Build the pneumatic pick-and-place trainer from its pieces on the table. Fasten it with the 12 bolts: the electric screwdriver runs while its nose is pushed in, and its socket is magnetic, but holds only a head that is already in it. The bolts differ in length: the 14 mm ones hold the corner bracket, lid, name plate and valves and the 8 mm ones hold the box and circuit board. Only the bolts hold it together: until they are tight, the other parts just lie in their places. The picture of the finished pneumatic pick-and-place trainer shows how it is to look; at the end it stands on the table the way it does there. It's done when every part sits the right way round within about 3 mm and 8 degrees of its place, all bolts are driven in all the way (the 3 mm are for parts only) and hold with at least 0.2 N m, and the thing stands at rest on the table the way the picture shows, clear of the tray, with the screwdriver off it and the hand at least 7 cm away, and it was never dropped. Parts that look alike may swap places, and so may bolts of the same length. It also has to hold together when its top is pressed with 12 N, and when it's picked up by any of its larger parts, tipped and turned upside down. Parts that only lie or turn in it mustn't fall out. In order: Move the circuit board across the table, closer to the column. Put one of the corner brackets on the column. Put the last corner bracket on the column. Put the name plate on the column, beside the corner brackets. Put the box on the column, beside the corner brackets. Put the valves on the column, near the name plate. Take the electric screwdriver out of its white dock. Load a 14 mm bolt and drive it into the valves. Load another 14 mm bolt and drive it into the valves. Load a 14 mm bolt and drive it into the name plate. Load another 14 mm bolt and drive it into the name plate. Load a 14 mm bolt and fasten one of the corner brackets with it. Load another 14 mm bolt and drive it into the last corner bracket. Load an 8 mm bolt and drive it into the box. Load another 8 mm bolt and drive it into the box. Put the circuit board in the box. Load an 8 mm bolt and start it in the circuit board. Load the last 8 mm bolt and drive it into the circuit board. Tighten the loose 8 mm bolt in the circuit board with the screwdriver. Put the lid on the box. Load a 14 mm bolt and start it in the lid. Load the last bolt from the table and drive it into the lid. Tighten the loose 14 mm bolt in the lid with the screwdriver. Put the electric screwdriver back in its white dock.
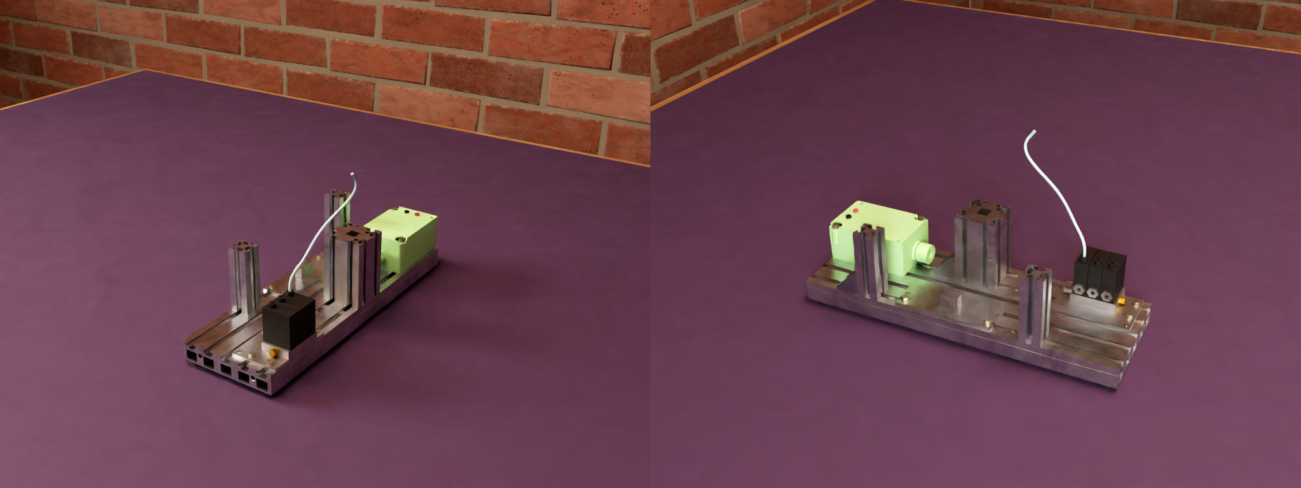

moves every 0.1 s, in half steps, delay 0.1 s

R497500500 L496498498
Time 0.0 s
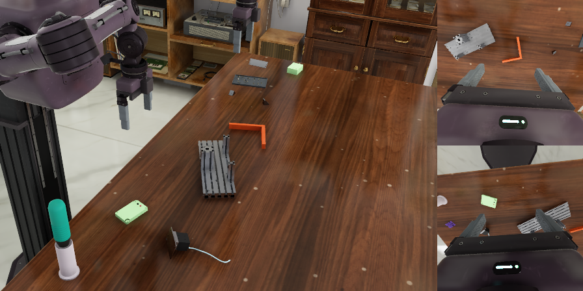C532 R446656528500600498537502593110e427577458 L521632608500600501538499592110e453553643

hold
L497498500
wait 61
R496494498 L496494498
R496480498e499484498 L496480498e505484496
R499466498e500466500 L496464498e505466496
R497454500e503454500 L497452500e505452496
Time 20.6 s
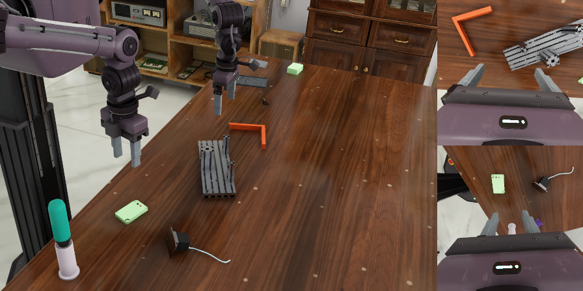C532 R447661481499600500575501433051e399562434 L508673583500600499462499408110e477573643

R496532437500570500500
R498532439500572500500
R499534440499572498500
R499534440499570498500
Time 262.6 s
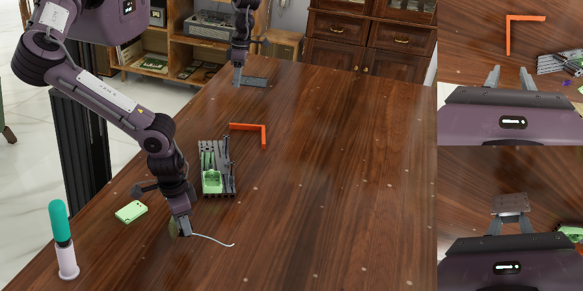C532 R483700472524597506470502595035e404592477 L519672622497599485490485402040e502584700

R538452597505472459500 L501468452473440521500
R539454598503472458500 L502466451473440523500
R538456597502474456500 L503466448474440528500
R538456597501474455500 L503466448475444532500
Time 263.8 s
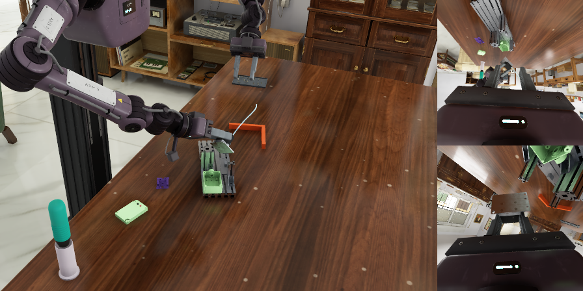C532 R509670536586539534449554567035e398598478 L521650587486566426598497479040e497591705

R530452593490492451500 L495490451486476533500
R529454589488494452500 L493502458491486521500
R524458577490498458500 L492508470497494508500
R518466558494500468500e547544533 L496508483
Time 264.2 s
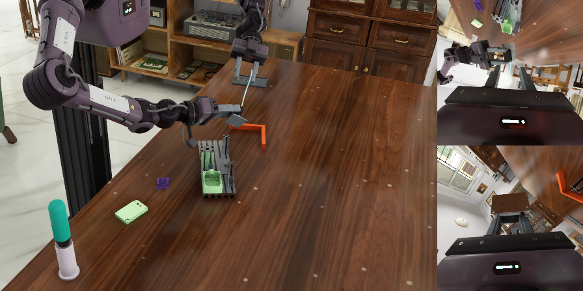C532 R516660556592508539469575559035e409612483 L521648576485554417597522497040e499596702

R510478539495500478500
R504486523497500487500 L497500500
hold
hold
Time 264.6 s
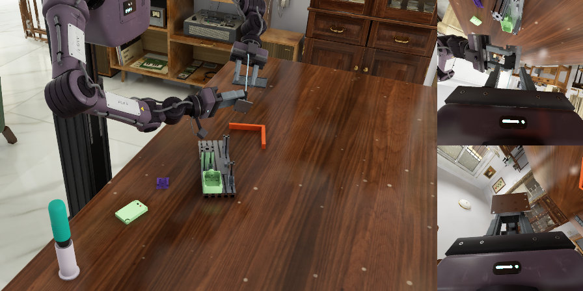C532 R520655566592493538483581555035e416619489 L521649574485554417597523498040e500597700

hold
hold
hold
hold
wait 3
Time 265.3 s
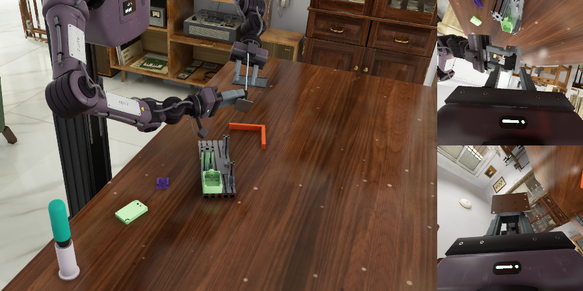C532 R520655566592493538483581556035e416619489 L521649574485554417597523498040e500597700

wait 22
L497500497
L495508488
L493514477
L491520468
L493522467500502500500
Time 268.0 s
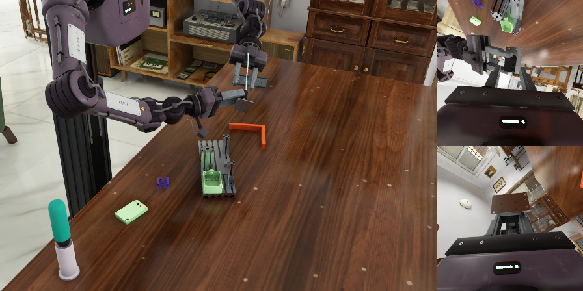C532 R520655566592493538483581556035e416619489 L520651571485554417597523497040e501598698

L493516474
L493510482
L492508488
L495506491
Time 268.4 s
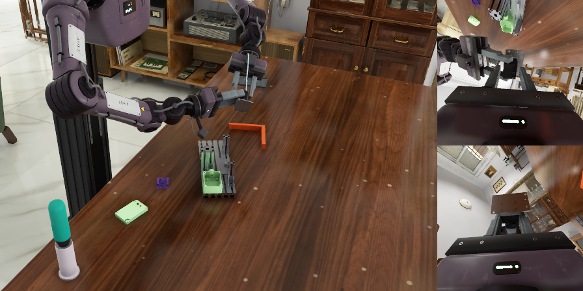C532 R520655566592493538483581556035e416619489 L519655565484554417597523496040e503601693

hold
hold
L500498500500500500460
hold
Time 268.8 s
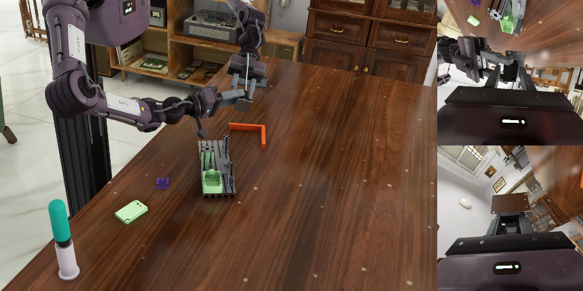C532 R520655566592493538483581556035e416619489 L519656564484554417597523497040e504602692

hold
hold
hold
hold
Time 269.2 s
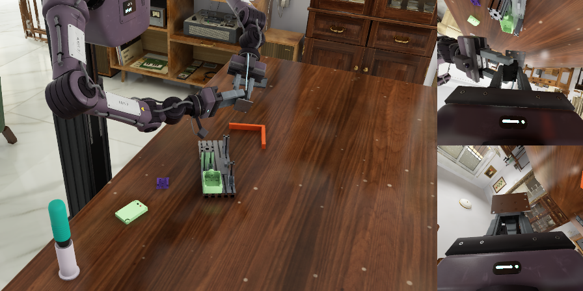C532 R520655566592493538483581556035e416619489 L519655564484554417597523496027e504602691

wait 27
R497498503500500500515
R497498503500500500512
hold
R497498500
hold
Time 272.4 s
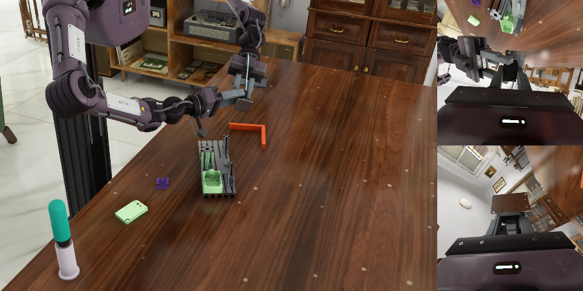C532 R520654566592493538483581556043e416619489 L519656564484554417597523496027e504602692

hold
R497500500
R487500498
R475502492
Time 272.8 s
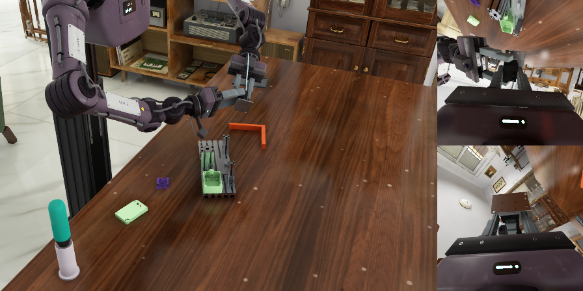C532 R520655566592493538483581556047e416619489 L519656564484554417597523497027e504602691

R456504480497498500500 L496498501
R442506466490498503500
R447512448474498512500
R463518432456498522500 L497500500502500499500
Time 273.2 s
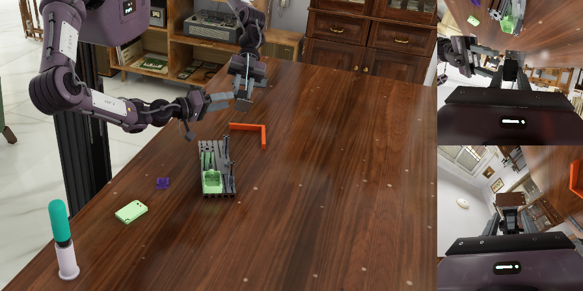C532 R510656560592499540480584550047e409615485 L519656564484554417597523496027e504602692

R482524426444494527500 L491508502507500499500
R494528429439490531500 L484518506516500497500
R497528429439486531500 L466536513530500492500
R496526427441482532500 L452552520545500491500
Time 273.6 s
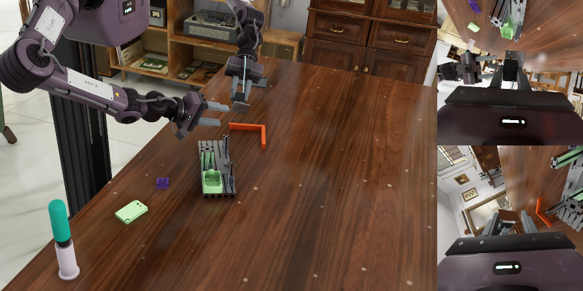C532 R506662543586534537460591510047e397597478 L516659564486562423598521499027e505602690

R493526424442476534500 L441564524556500489500e533486437
R492524420443472535500 L438570526562502486500
R492524420448470537500e537474494 L440572528565502487500
R490524424450466537500 L439574531565500487500
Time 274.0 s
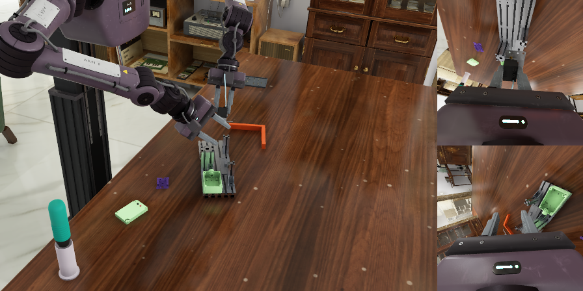C532 R505667526567568529441573464047e395588476 L503674570492589456599512505027e511600678

R490522427453462540500 L442574531561500488500e514498356
R490522427457460542500 L448572529553500488500e503482356
R490520427461458544500 L469566522536500493500e494482395
R488520428464456544500 L486560515516500497500
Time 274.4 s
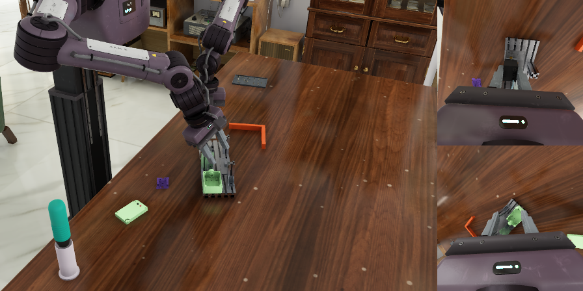C532 R503672508536592516441536427047e408584476 L492691575500600497600500507027e514599648

R491514437471460540500 L495544510
R490510448479466537500 L498526507
R492508462485476526500 L500512503
R495506478492486515500 L497502500
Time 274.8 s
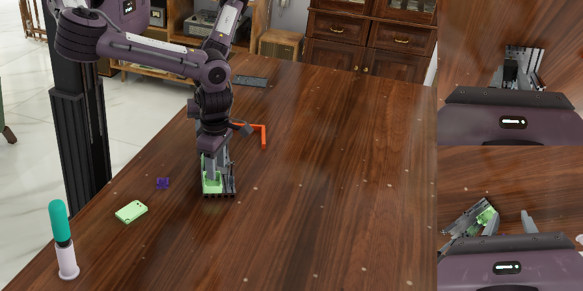C532 R501675494505600503459505409047e427580480 L492700577501600501600499508027e512601641

R495502491497494508500
hold
hold
hold
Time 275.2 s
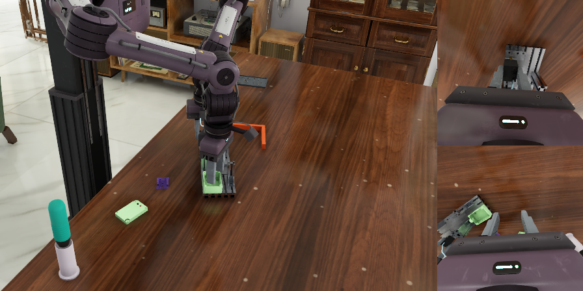C532 R500676491500600501463501407047e432580482 L491700576501600500600499507027e512601641

hold
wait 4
R498498501
hold
hold
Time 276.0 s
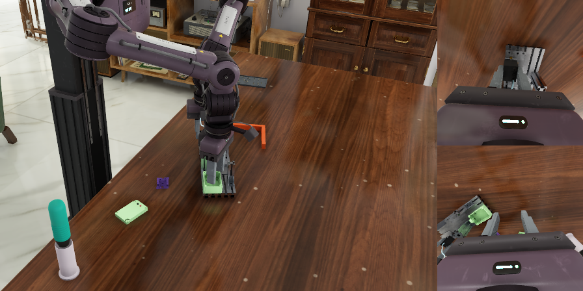C532 R501676491500600501463501407047e432580482 L491700576501600500600499508027e512601641

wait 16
L498504504502500499500
L497510505
L497510505
L498508504500502500500
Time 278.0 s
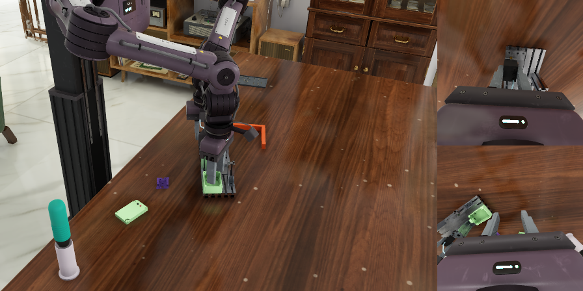C532 R501676491500600501463501407047e432580482 L491701577501600501600499507027e512602641

L498506504
L498504504
L498504504
hold
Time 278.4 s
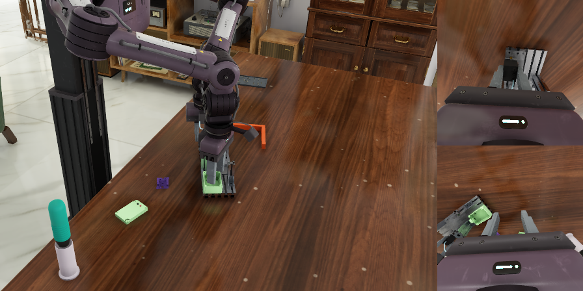C532 R501676491500600501463501407047e432580482 L491703577501600501600499507027e512603641

L498502501
hold
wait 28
L500502500
L502502499
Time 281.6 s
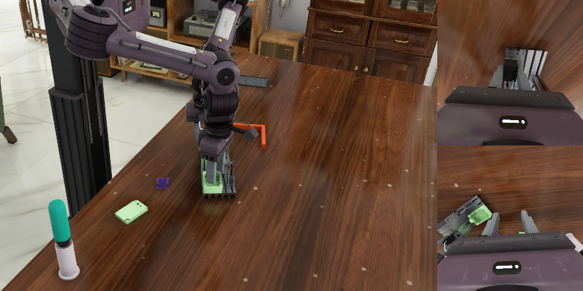C532 R501676491500600501463501407047e432580482 L491703577501600501600499507027e512603641

hold
L502502499
hold
L500502500
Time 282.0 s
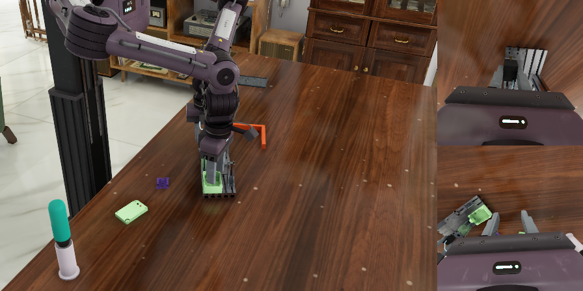C532 R501676491500600501463501407047e432580482 L491703577501600501600499506027e511603640

L500500500500500500500
hold
hold
L499500498
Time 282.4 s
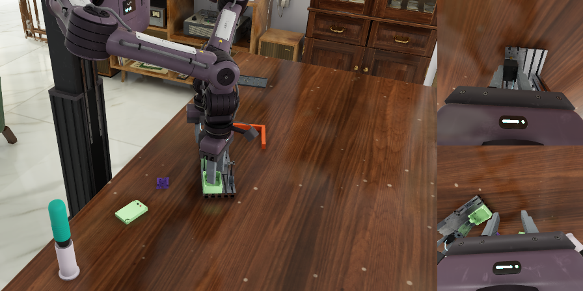C532 R501676491500600501463501407047e432580482 L491704576501600502600499507027e511603640

hold
L500500497
L499500498
L498500501
L498502501
L498502504
hold
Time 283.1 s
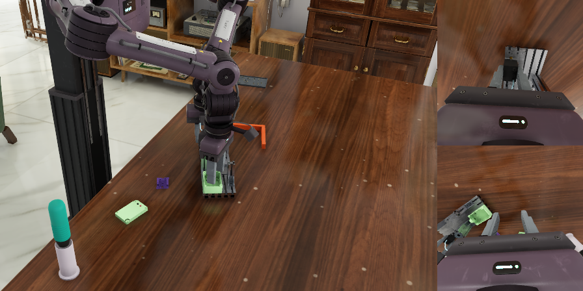C532 R501676491500600501463501407047e432580482 L491704576501600502600499507027e511603640

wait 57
L500502503500500500514
L500502503500500500508
hold
hold
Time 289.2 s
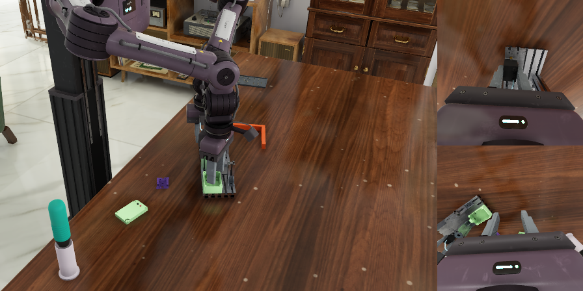C532 R501676491500600501463501407047e432580482 L491704576501600501600499507028e511603640

hold
hold
R498494507500500500515 L497492503e503490495
R498486513 L497480503
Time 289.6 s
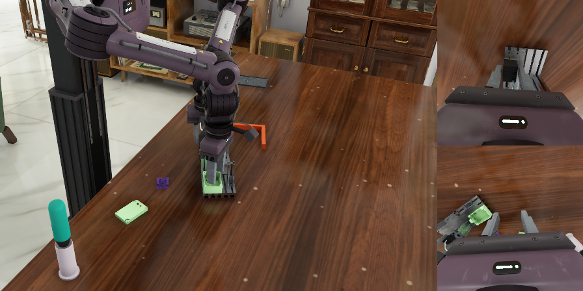C532 R501676491500600501463501407047e432580482 L492704576501600501600499507035e511603640

R500474521e508480503 L498460504
R502458533e511464507 L500440506e511466504
R502444546e512460508 L506434513500508500500e515444505
R503436553499498498500e516452513 L516442525500522500500
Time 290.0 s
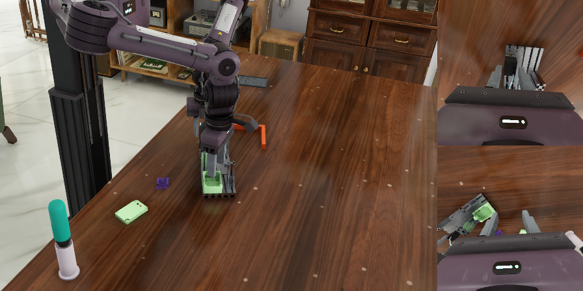C532 R501671495500600501463501407059e433576483 L491696577501600501600499507035e513598641

R502440551e519450516 L531456542500540500500
R504450544e519456516 L545468562501558502500
R502464533 L553478574501568502500
R498476520e510478512 L552482576500570500500
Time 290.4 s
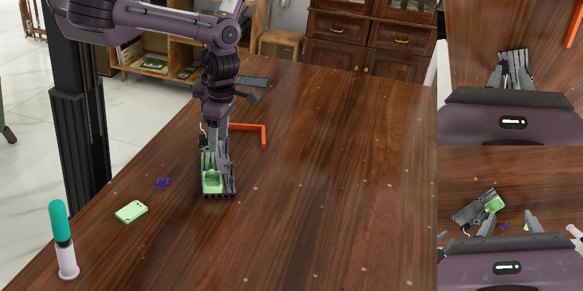C532 R502658506501600501463501407062e435565485 L498686585501600501597499477035e517586650

R496486511 L554482572498572501500
L557482572498572501500
L558484574500570500500
L557488575500570500500
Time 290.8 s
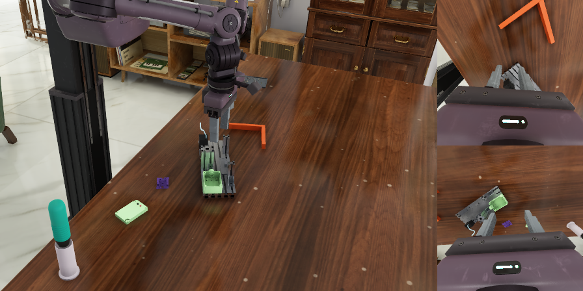C532 R502655508501600501463501407062e435562486 L511682602501600499571499430035e516579668

L558488574500572500500
L557486575500572500500
L555486574500572500500
L554486572500572500500e480478541
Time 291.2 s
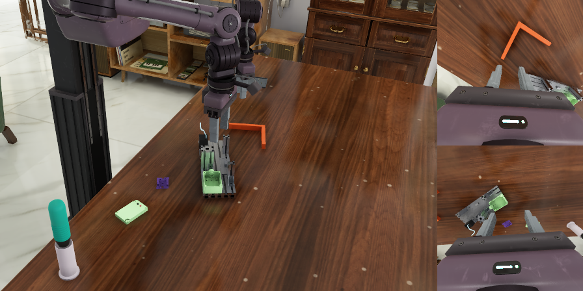C532 R502655508501600501463501407062e435562486 L524679618500600499525499403035e512574683

L549486566500566500500
L544488557499556498500e483498533
L535490547500544500500e488510526
L520494533502530499500
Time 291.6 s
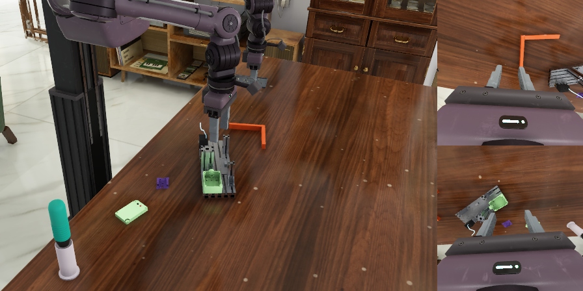C532 R502655508501600501463501407062e435562486 L535676633500600498476498403035e507570692

L507498518502516499500
L502496506
hold
hold
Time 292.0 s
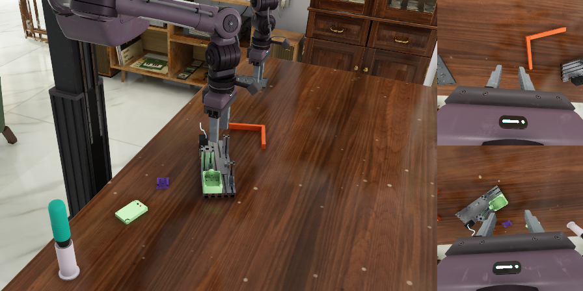C532 R502655509501600501463501407062e435561486 L539676638500600499462499408035e506571695

hold
hold
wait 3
B499497500
B495490500
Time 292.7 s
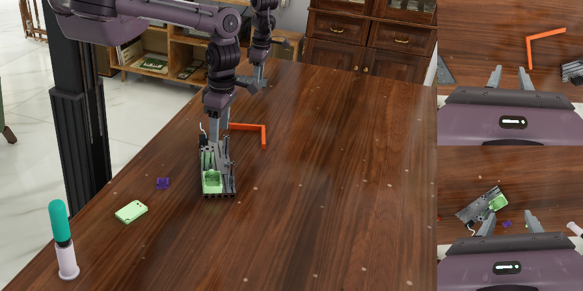C532 R502655508501600501463501407062e435561486 L539676638500600499462499408035e506571695

B491482500
R492498494500500500500 B486473500
B482465500
B479458500
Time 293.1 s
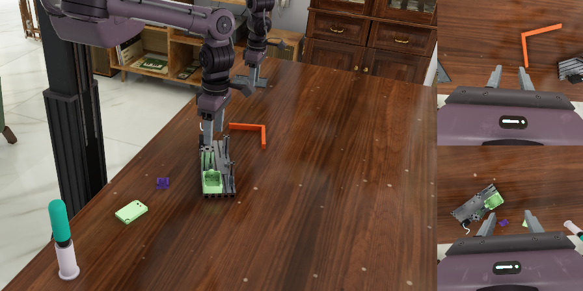C532 R497655504500600500463500407062e429561480 L533676633500600498462498408035e500571689

L496498498 B476452499
B474447500
B472444500
B471442500
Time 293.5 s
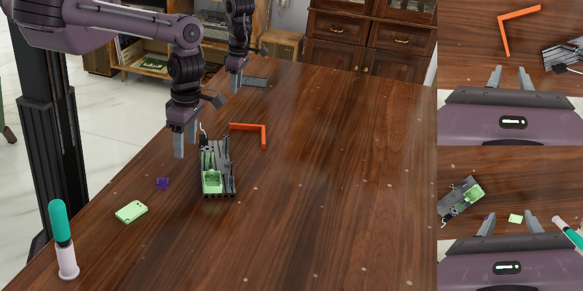C532 R479655487500600500463500407062e412561465 L515676617500600499462499408035e482571674

B470440500
B470440500
R497500500 B471442499
B472444499
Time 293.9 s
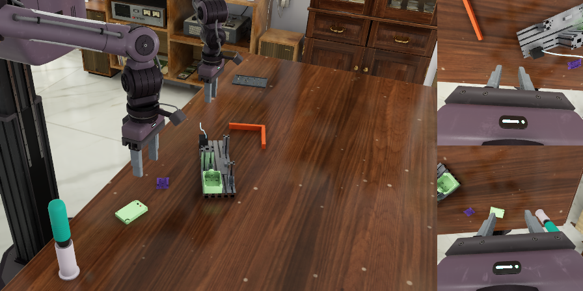C532 R457655467500600501463501407062e390561445 L493676597500600499462499408035e461571654

B474448500
B477453500
B480459500
B483466500
